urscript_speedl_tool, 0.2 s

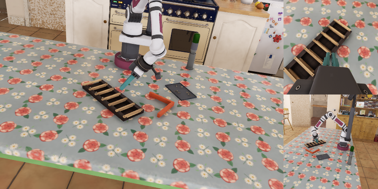R -15 585 1027, -52 84 12, 22 0 98, 6. Camera 644, 6 51 86, 99 -12 0

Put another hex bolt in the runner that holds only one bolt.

speedl(in_tool([-0.005, -0.006, 0.033, 0.03, 0.07, 0.03]), a=5)
rq_move(237)
